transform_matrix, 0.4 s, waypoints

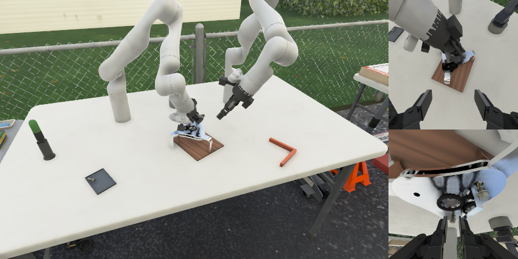R 362 -2 111, -42 41 -81, -70 -71 0, 21. L 488 85 214, -38 -39 -84, -71 70 0, 76. Camera 1204 -267 679, -78 24 -58, 30 95 0
right matrix: 0.572 -0.703 -0.423 0.362 -0.569 -0.711 0.413 -0.002 -0.591 0.005 -0.807 0.111; gripper: 0.021
left matrix: -0.591 -0.710 -0.384 0.488 -0.594 0.705 -0.388 0.085 0.546 -0.001 -0.838 0.214; gripper: 0.076

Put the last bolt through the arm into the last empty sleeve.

right matrix: 0.563 -0.709 -0.424 0.362 -0.578 -0.705 0.411 -0.004 -0.590 0.014 -0.807 0.128
